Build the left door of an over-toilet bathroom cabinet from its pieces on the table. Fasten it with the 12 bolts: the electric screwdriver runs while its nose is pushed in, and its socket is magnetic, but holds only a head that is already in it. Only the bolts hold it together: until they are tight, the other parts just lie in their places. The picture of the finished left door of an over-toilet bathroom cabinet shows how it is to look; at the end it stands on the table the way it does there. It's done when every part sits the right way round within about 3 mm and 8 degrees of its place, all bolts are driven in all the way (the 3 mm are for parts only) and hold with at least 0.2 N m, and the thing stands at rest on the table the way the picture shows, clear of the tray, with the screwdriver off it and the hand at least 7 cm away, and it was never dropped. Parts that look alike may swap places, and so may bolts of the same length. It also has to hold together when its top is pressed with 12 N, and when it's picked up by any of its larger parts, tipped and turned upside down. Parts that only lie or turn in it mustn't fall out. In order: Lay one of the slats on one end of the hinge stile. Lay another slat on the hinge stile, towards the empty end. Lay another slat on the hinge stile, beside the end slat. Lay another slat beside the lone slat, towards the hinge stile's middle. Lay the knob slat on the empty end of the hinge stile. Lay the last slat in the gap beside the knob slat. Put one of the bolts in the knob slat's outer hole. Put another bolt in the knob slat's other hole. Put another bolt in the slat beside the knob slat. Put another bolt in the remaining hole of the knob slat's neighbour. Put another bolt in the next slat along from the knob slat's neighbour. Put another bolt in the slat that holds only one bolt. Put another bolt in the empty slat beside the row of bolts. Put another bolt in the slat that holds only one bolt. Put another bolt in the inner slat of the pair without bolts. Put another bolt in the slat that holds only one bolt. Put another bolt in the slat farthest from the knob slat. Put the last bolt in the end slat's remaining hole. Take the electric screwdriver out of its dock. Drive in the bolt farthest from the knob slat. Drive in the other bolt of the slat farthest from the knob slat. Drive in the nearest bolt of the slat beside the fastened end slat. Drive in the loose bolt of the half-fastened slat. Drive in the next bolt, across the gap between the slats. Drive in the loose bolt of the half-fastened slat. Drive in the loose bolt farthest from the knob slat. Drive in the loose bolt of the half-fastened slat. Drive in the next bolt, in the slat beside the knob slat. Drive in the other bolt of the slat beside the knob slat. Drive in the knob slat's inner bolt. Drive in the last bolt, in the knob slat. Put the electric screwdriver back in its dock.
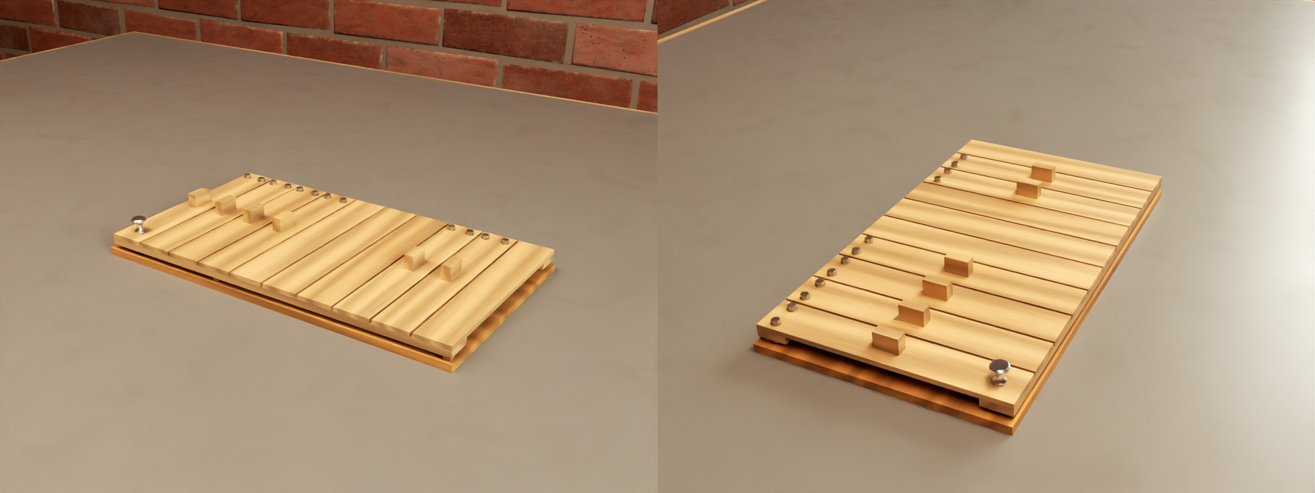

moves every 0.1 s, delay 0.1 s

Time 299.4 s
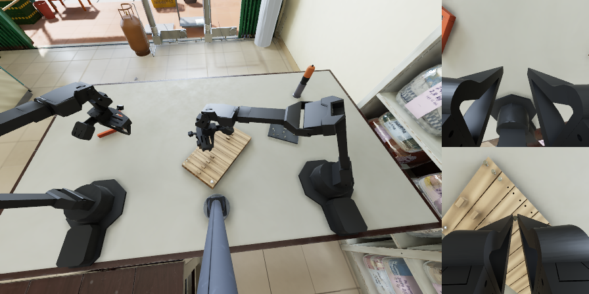C560 R476649335477597492474502596006 L406629341507600502593494465034 E494560

R466501485501493511500
R481502492501496507500
R491502496500498504500
R495500498500499502500
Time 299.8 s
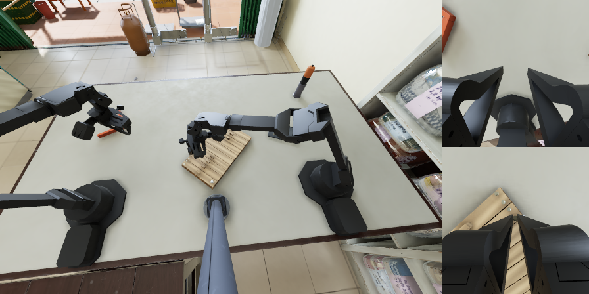C560 R467653331470595491467498594006 L406629341507600502593494465034 E494560

hold
hold
R497493498
hold
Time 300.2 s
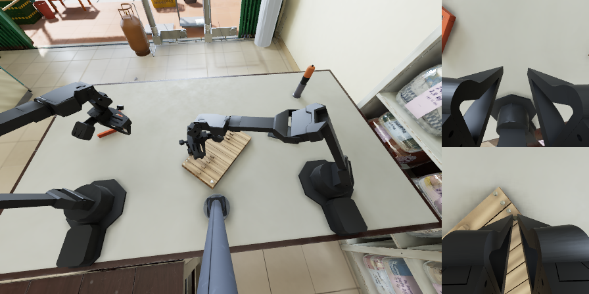C560 R467655330470595491467499594006 L406629341507600502593494465034 E494560

hold
hold
hold
R497492498
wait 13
R497493500
R497495501
R497497502
R497497502501500502500
R498497502
